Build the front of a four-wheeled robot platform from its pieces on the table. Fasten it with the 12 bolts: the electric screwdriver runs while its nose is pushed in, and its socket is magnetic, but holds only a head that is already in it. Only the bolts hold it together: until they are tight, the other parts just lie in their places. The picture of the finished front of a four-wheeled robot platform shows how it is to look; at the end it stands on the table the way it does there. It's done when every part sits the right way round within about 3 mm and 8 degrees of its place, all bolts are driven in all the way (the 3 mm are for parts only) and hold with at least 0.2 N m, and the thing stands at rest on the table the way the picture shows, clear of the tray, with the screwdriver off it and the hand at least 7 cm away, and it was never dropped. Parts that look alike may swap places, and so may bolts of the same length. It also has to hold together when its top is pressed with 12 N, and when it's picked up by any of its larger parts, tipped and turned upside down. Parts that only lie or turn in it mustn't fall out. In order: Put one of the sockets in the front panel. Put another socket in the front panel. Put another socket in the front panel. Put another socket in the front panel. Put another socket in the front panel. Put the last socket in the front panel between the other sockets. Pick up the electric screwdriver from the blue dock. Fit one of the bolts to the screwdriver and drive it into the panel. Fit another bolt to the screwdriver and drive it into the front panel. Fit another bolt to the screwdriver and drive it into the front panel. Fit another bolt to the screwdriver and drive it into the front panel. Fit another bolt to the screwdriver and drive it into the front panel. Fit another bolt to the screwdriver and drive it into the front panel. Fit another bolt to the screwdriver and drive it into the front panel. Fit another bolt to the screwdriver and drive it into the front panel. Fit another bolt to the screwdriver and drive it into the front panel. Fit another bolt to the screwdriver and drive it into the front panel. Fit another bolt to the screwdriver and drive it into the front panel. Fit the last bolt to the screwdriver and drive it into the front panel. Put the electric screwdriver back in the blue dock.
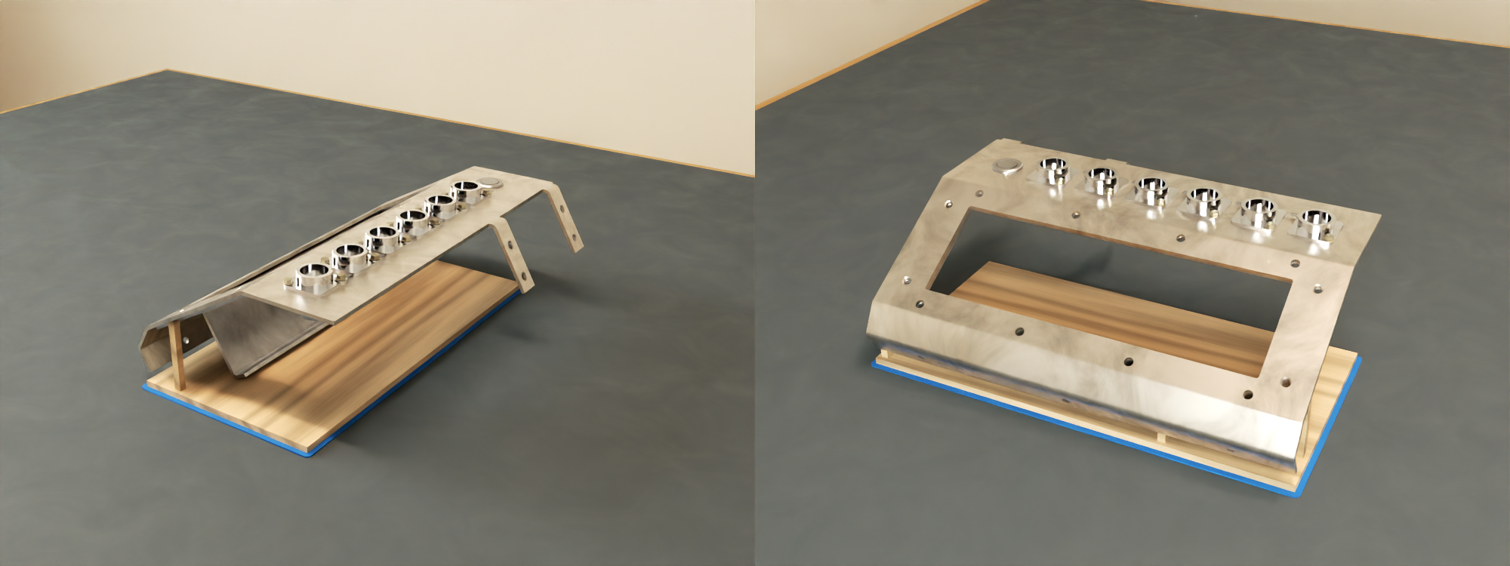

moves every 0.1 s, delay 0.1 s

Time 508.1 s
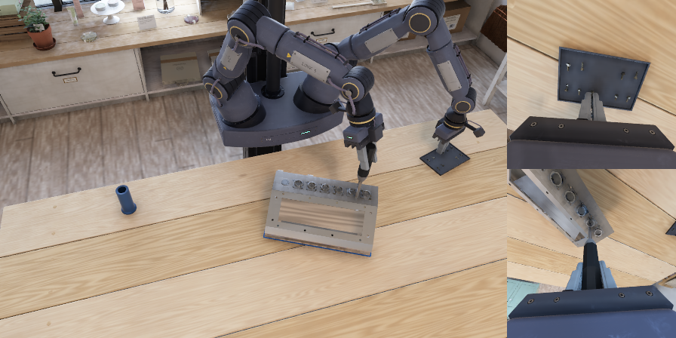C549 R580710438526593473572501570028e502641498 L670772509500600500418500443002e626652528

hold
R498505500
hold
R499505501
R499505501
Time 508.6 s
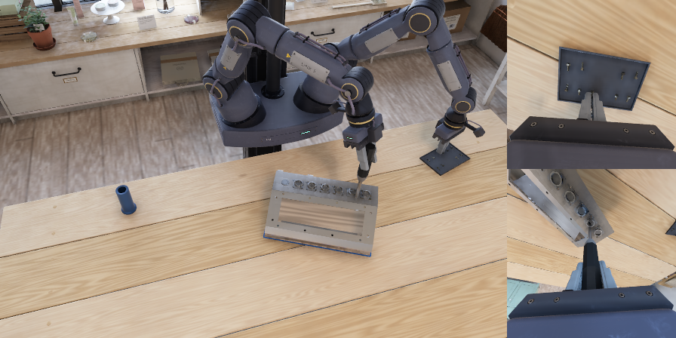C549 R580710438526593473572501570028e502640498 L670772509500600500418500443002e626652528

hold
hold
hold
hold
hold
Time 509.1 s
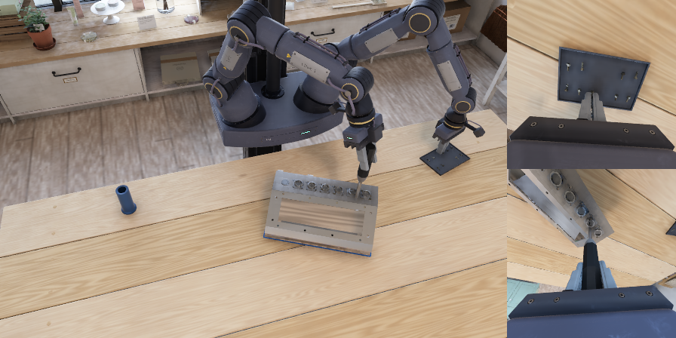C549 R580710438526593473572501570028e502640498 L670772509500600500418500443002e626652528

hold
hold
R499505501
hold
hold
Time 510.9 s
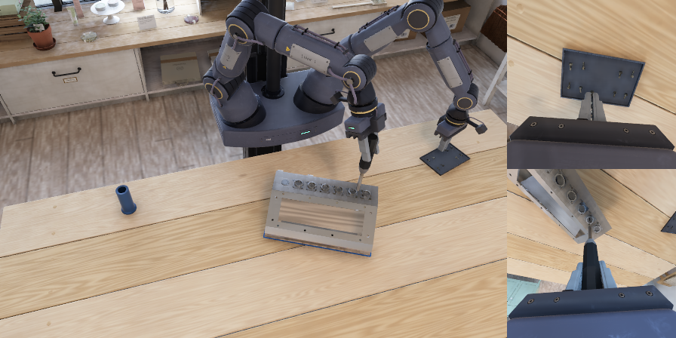C549 R580701438526593473572501570028e501639500 L670768508500600500418500443002e625650530

R498493501 L499493501
L499496501
hold
hold
hold
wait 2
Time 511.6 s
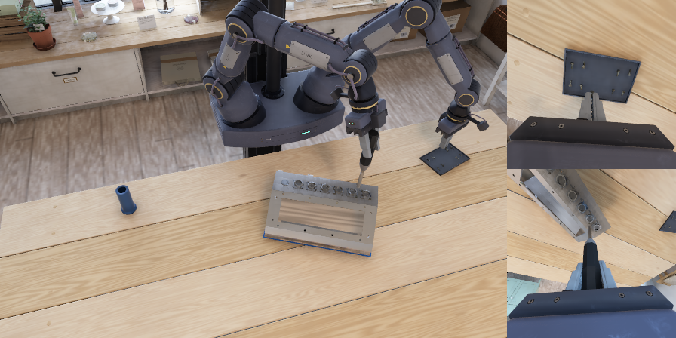C549 R579699438526593473572501570028e501639500 L670765508500600500418500443002e623648531

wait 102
L499498501
R498497502 L499492501
R497495503 L497484500
R495493506500499500500 L487478496498504502500
R492492508500498500500 L474475491496509505500
R489492512500497500500 L461477485493513509500
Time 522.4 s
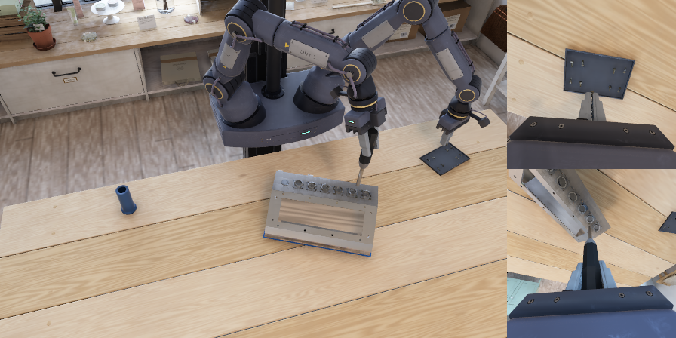C549 R579697439526593473571501570028e500639501 L668760508499600499416498445002e621645534

R486493515500496500500 L451480481491517512500
R484493518500494500500 L447484479488521514500
R482493520501493500500 L445485478485523514500
R482494520501493500500 L444487478482524515500
R482494518500494500500 L444488479479524515500
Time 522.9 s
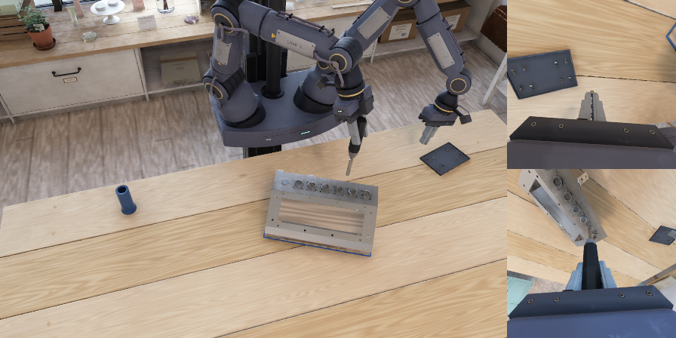C549 R572694448528593476564500577028e490634505 L643750498475596485406472479002e617639545

R484494517500495500500 L444489477476525514500
R485494515500495500500 L446488477474524513500
R487495513500495500500 L446488477472523512500
R489495512500497500500 L446488478471521511500
R491496511500498500500 L446488478469518510500
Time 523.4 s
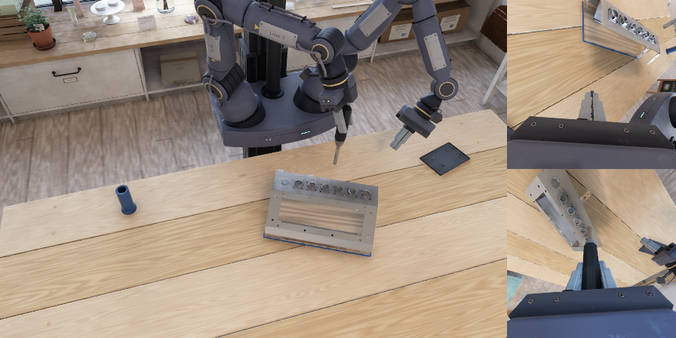C549 R564692456531593479556500583028e480632511 L614744486442574467420453537002e621640547

R492496510500498500500 L447488478468516510500
R493497507 L448489478469513508500
R494498505500499500500 L448490478471511507500
L448490478473509506500e520523481
L451490479475506505500
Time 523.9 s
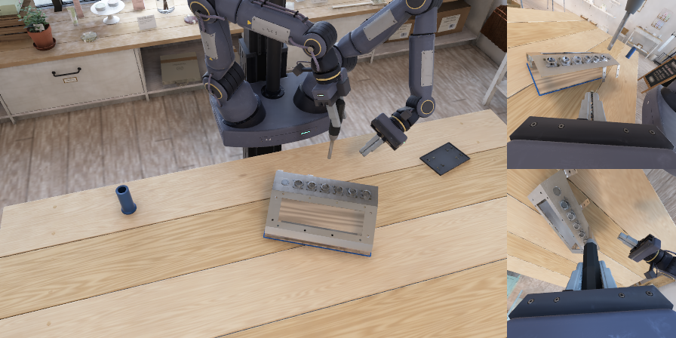C549 R561691460531593480554500584028e476631513 L585739475420540455443475578002e628648541

R499498501 L456491482480504504500
L462492485485503503500
L469494487490501502500
L475496488495500501500
L481497491
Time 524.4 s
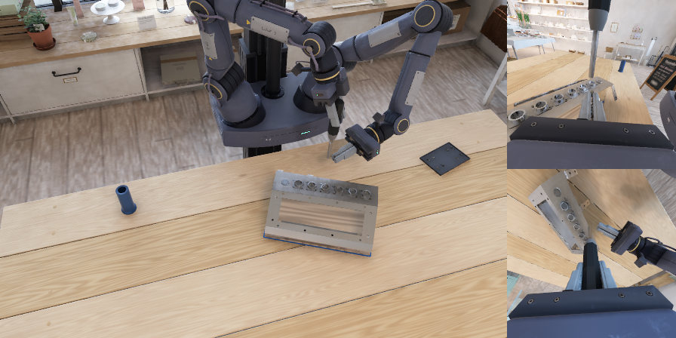C549 R560691460531593480553500584028e476631514 L563734466414518452451499587002e634658530

L487499493499500500500
L493499497
hold
hold
hold
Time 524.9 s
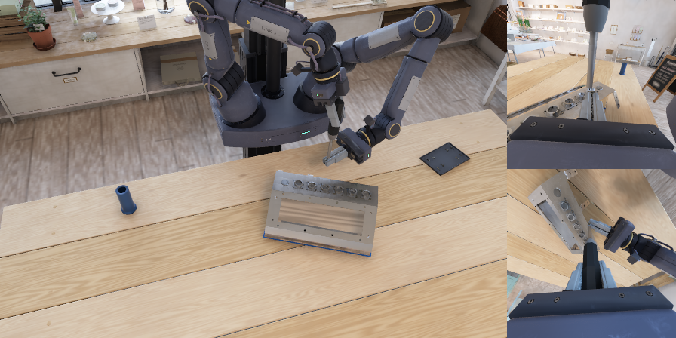C549 R560691460531593480553500584028e476631514 L557734462414517452451500587002e633659527

hold
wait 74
R498500502
R497502502
R496502503
R496502503
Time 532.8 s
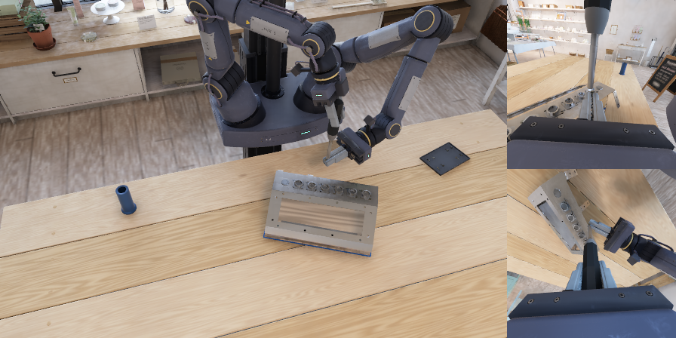C549 R560692461531593480553500585028e476631514 L557734462414517452451500587002e633659527

R497502502
R498502501 L499499500
R499502501
hold
R499500501
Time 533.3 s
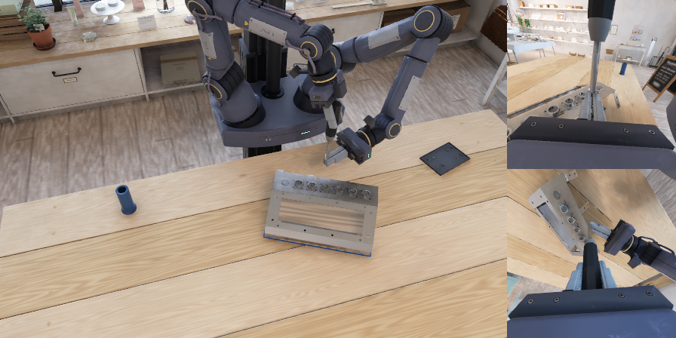C549 R559693461531593480553500584028e475631514 L557734462414517452451500587002e633659527

R498500501
hold
R497500502
R498500502
hold
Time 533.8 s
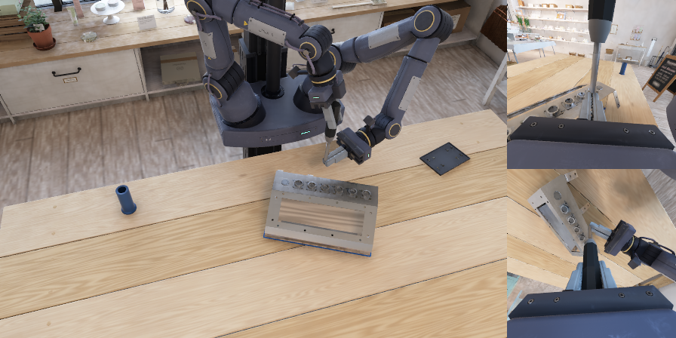C549 R559694461531593480554501584028e474631514 L557734462414517452451500587002e633659527

R500499501
R500500501501500500500
hold
hold
hold
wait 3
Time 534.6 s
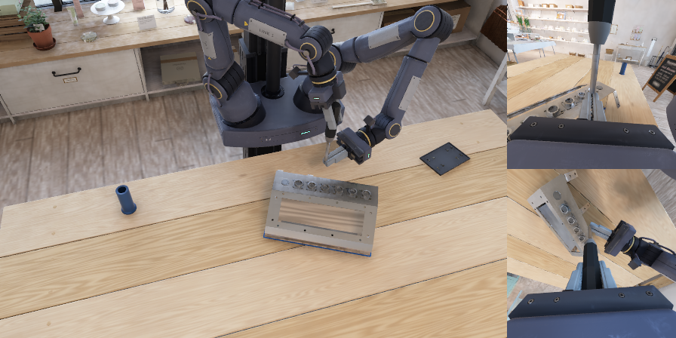C549 R559694461531593480553501584028e475631514 L557734462414517452451500587002e633659527

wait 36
L499499501500500500515
L499499501500500500507
hold
hold
hold
hold
hold
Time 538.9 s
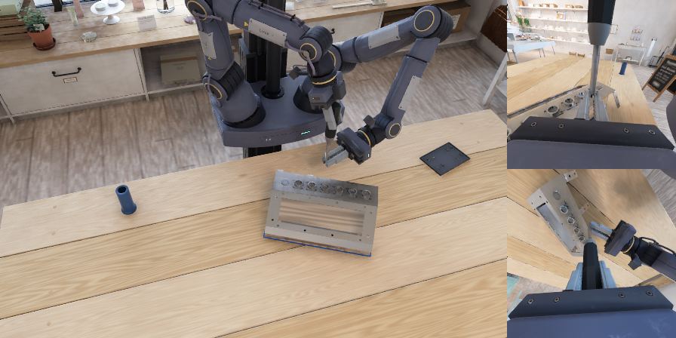C549 R559694461531593480554500584028e475631514 L557734462414517452451500587007e633659527

hold
R499498501 L501500501
L507500505
R499497501 L514501509
R500497500 L523502514504499499500
R501497499 L531504517509498499500
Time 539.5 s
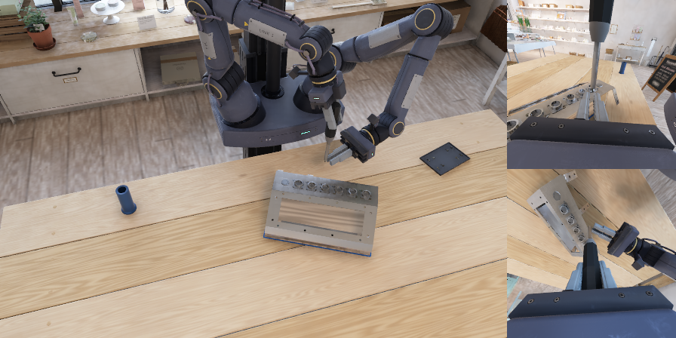C549 R559694461531593480554500584028e475631514 L561734465414518452451499587007e634659529

R504498497500501500500 L539507521514497498500
R507499495500502500500 L544509522519497496500
R509500492499503500500 L547509522522495495500
R509501489499504500500 L547508522524493495500
R512502487500505500500 L549509522526491494500
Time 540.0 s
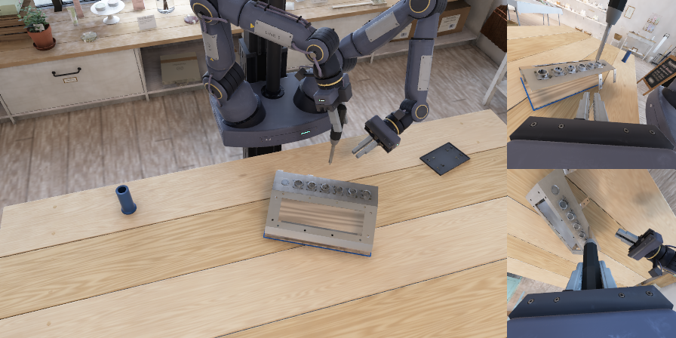C549 R563694458530593479556500583028e478631512 L585739476420539454444476579007e630649541

R514503487500506499500 L550510521527489493500
R514503487500506499500 L550511520528486493500
R514504487500507500500 L552511521529484492500
R512505487500506500500 L551510521527483491500
R511505488499505499500 L551509521526481489500
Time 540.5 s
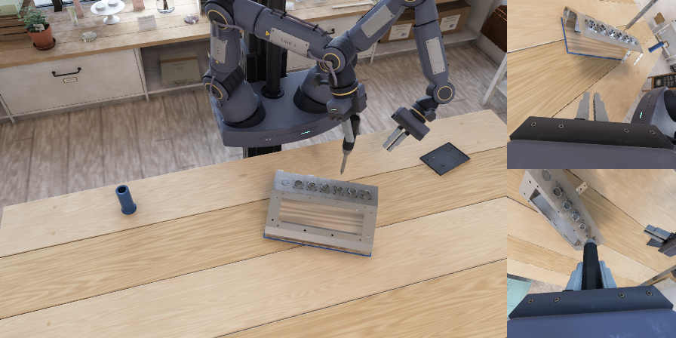C549 R571697450527593476566500575028e488633507 L613744486438570464423453543007e623642547

R508505491499504499500 L550510520525479488500
R506507493500503500500 L550510520524478488500
R505508494500502500500 L550510522523477487500
R503509496 L550510523520477486500
R500508499500501500500 L549511524517478486500
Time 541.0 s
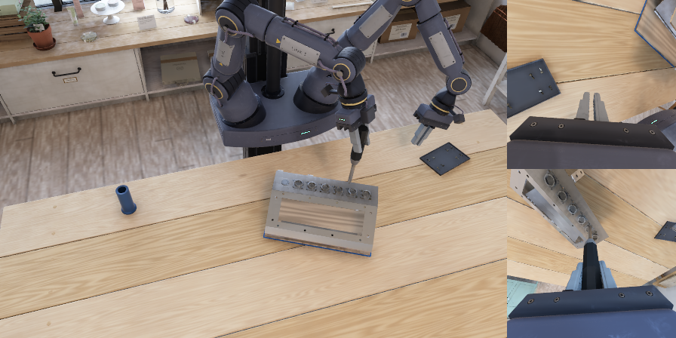C549 R575701445527593474570500571028e494636503 L641750497467593481407465488007e619640546

R499507501 L548512524515479487500
R499505501 L548514522512480487500
R498503501 L545514519509483488500
L539516516508487490500
L531518513506490492500
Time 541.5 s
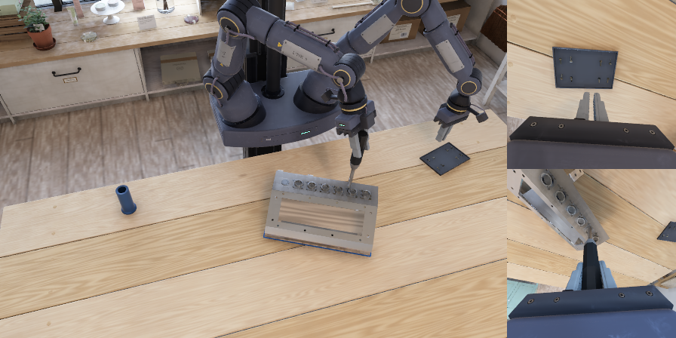C549 R575705445526593474570500571028e495636503 L667757508494600496414492450007e621643538

L521520510503494494500
R499498501 L511519506
L505517503500499499500
L501513501
L499506500
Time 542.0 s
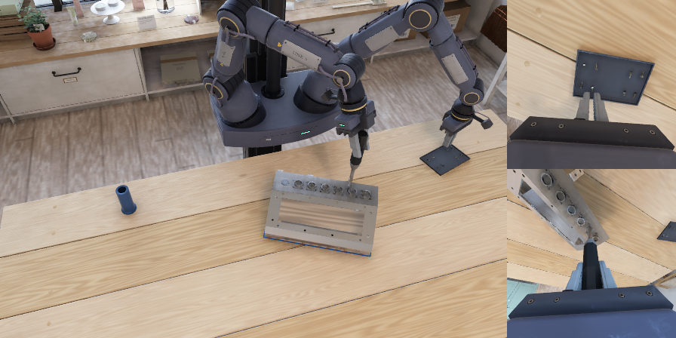C549 R575705445526593474570500571028e495636503 L675767512500600500418500443007e626650531

L498502500
hold
hold
hold
hold
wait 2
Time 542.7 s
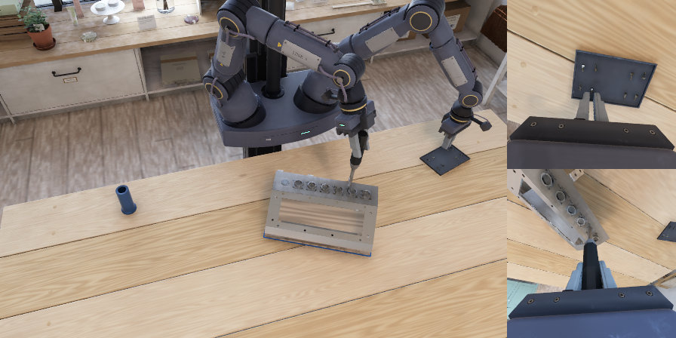C549 R575705445526593474570500571028e495636503 L675769511500600500418500443007e627651530

hold
hold
hold
hold
hold
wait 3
